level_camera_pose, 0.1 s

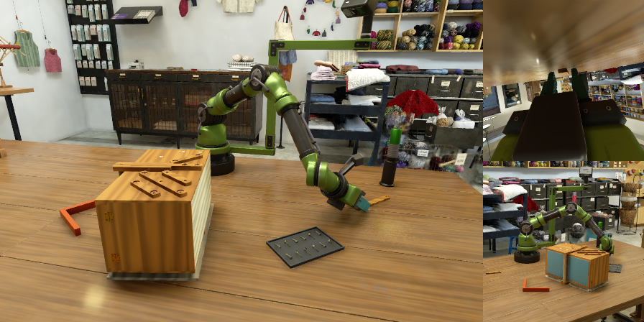R 336 380 741, 70 57 43, -52 0 85, 31. Camera 400, 0 33 95, 100 -1 0
R584595435570557543448500585031

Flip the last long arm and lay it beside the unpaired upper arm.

R584595435570557543448500585028
